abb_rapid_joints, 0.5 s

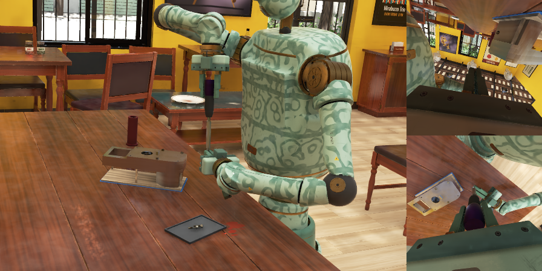R joints 119 27 -87 131 135 -92 88, 311 -32 1074, 3 20 -98, -70 71 12, 35. L joints 16 38 -44 111 138 -57 -77, 316 10 890, -9 -100 0, 100 -9 0, 4. Torso joints 298. Base. Camera 1017 1432 1423, -41 -87 -29, -91 41 8
T_ROB_R: MoveAbsJ [119.3,27.2,-86.7,131.1,135.0,-92.1,87.9], vmax, fine, tool0;
T_ROB_R: g_MoveTo 34.6;
T_ROB_L: MoveAbsJ [15.8,37.7,-43.6,111.3,137.6,-56.7,-76.6], vmax, fine, tool0;
T_ROB_L: g_MoveTo 3.8;
Set_torso [297.9];
Set_base [0.0,0.0,0.0];

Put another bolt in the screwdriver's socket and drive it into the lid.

T_ROB_R: MoveAbsJ [115.7,19.0,-83.8,124.4,139.9,-103.0,66.8], vmax, fine, tool0;
T_ROB_R: g_MoveTo 24.6;
T_ROB_L: MoveAbsJ [15.6,37.4,-43.7,110.7,137.9,-57.0,-77.1], vmax, fine, tool0;
T_ROB_L: g_MoveTo 0.0;
Set_torso [300.5];
